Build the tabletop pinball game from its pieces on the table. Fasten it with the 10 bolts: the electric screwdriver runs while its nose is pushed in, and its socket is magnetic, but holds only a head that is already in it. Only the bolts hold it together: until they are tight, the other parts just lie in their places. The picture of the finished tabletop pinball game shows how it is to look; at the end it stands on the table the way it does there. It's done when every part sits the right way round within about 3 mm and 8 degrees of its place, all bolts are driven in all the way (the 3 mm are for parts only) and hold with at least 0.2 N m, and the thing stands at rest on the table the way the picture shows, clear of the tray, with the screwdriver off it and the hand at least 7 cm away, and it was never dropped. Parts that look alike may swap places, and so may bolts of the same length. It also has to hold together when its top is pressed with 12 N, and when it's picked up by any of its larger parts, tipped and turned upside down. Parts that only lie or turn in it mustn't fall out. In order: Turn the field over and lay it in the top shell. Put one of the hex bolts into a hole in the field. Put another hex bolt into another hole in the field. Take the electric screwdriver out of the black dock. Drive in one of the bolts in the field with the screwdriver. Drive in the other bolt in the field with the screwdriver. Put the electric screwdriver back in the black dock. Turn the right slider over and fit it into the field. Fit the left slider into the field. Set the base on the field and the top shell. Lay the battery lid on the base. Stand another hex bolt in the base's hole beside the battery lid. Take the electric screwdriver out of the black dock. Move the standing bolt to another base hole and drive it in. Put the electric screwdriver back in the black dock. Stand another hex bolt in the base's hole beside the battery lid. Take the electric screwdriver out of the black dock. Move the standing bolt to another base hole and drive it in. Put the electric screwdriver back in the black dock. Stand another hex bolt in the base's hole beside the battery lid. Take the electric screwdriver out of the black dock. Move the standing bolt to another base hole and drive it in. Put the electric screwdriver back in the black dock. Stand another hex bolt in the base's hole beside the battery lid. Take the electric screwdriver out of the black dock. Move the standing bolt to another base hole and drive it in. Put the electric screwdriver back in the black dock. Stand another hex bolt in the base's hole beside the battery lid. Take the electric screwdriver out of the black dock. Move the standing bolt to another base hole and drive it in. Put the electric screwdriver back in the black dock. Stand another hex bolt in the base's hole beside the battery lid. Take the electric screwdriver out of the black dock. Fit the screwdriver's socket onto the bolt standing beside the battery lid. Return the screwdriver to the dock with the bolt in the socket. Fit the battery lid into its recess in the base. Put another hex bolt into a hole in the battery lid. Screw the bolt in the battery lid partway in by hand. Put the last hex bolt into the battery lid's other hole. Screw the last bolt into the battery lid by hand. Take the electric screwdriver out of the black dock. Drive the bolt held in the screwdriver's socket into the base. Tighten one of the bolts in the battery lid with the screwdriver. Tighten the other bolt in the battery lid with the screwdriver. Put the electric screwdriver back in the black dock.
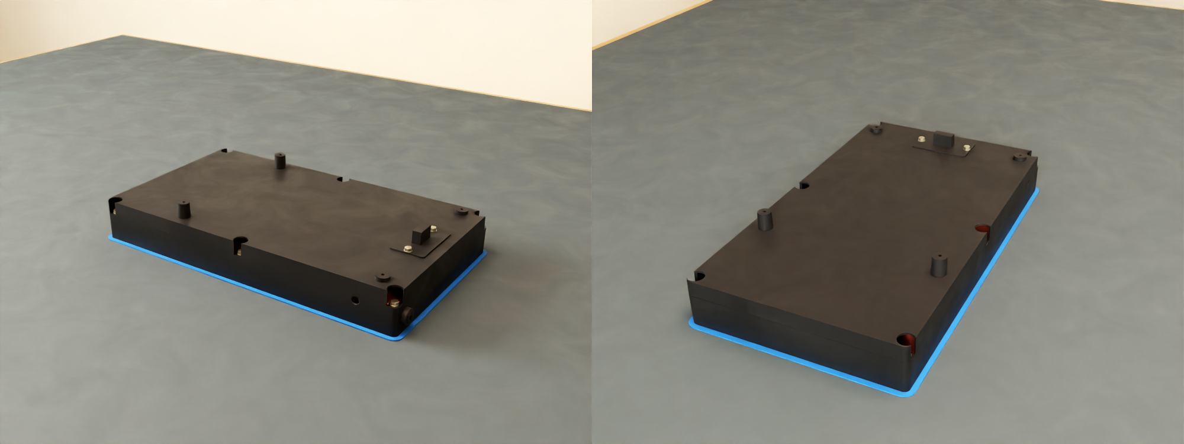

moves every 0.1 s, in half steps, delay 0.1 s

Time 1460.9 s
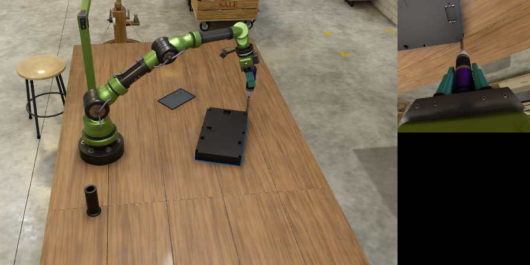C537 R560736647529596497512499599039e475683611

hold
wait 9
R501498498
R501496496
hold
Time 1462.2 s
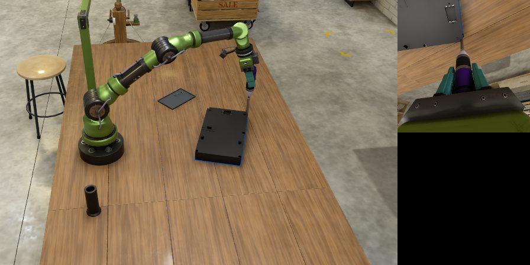C537 R560736646529596497512499599039e475683611

R499498496
R499500496
R501502498
R501502498
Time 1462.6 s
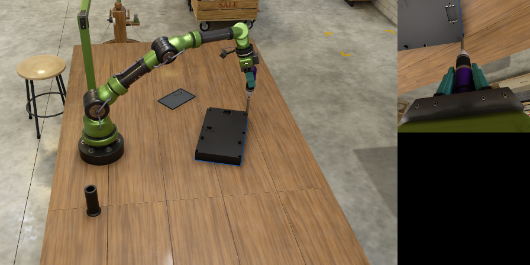C537 R560736646529596497512499599039e475683610

hold
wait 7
R501500498
R498496499
R500496500
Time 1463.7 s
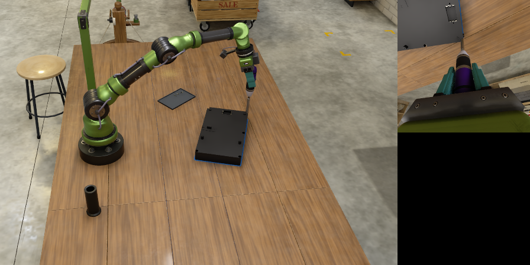C537 R560736646529596497512499599039e475683610

R501496503
R501498503
R499500502
hold
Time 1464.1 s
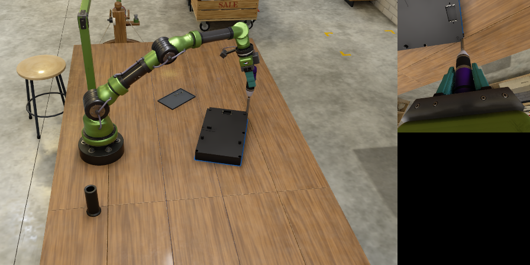C537 R560736646529596496512500599039e475684611

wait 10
R499496497
hold
R496496499
R496498499
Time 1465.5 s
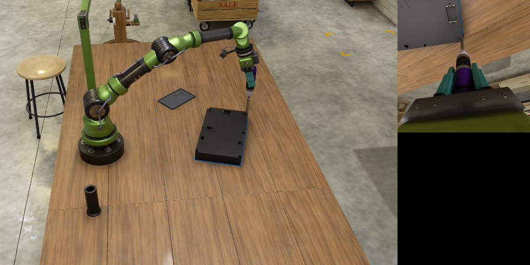C537 R560736646529596497512500599039e475683611

R498502499
hold
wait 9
R501498498
R501496498
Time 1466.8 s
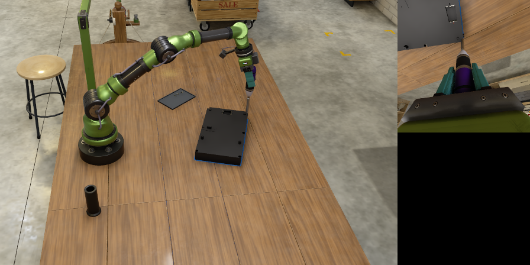C537 R560736646530595497512500599039e475682611

R503496497
R505496497
R504498499
R501502498
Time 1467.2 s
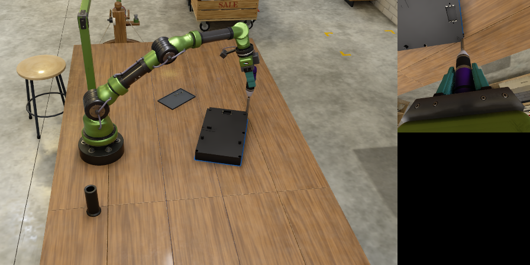C537 R560736646529596497512499599039e475683611

hold
hold
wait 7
R500500500
R499498502
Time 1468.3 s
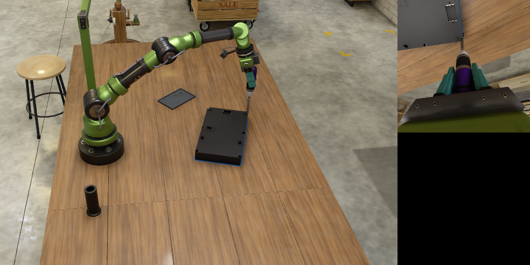C537 R560736646529596497512499599039e475683611

R497496501
R497496501
R497496501
R498496499
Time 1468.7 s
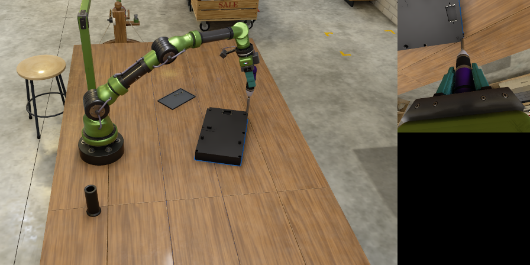C537 R560736646529596496512500599039e475683611

R499496497
R501496496
R503498497
R504498499
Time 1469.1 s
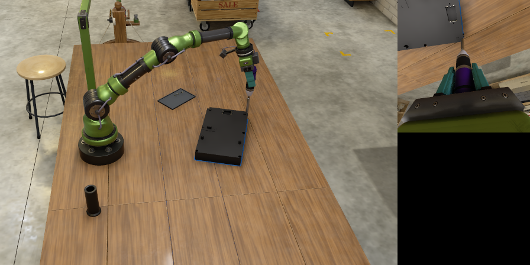C537 R560736646529596497512500599039e475683611

R504498501
R499498504
R496498505
R495498503
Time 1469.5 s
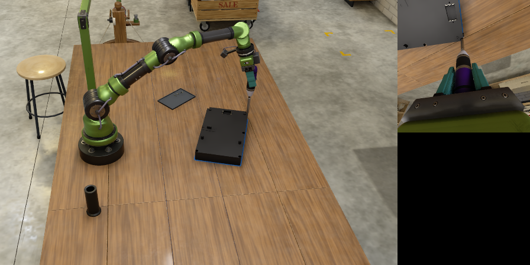C537 R561736646529596496512500599039e475684611

R494498498
R496498494
R500498494
R504498495
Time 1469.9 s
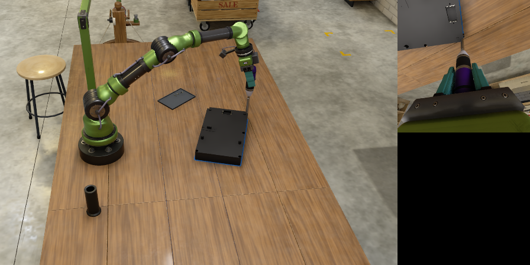C537 R560736646530595496512500599039e475682611

R506496496
R506498500
R503498505
R498498506
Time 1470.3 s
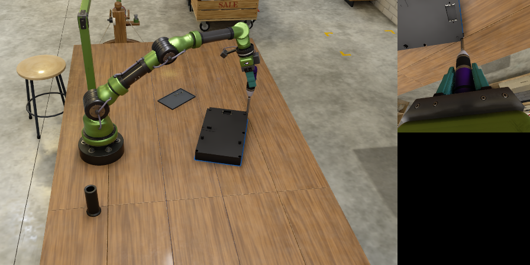C537 R561736646529596497512499599039e475684611

R494498504
R491498501
R492498498
R499498491
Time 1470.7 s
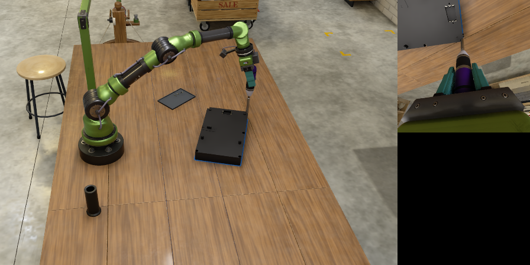C537 R560736647529596496512500599039e475683611

R501500490
R506498494
R509498499
R507498504
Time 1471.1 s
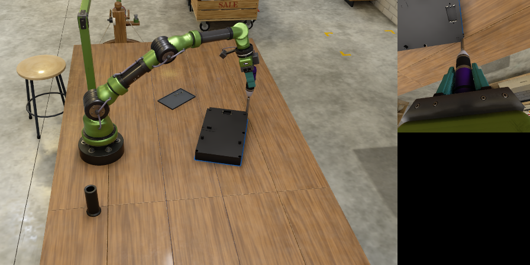C537 R560736646529596498512499599039e475683610

R503498505
R495500503
R490500497
R493500496
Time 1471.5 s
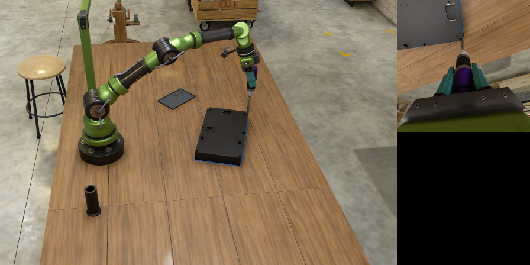C537 R561736647529596496512500599039e475684612

R499500496
R503500497
hold
R502500501
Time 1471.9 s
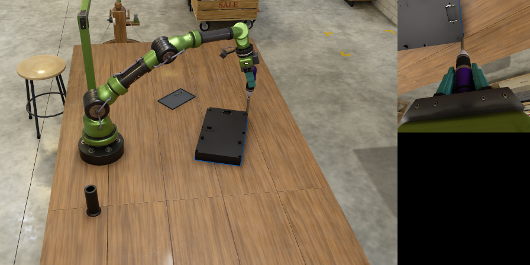C537 R560736646529596497512499599039e475683611

R501500503
R499500504
R497500501
R496500501
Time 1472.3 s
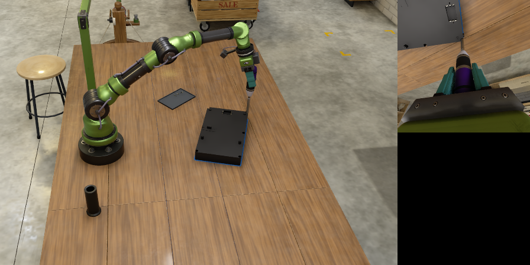C537 R560736646529596496512500599039e475684611

R496502499
R498502499
R501504498
hold
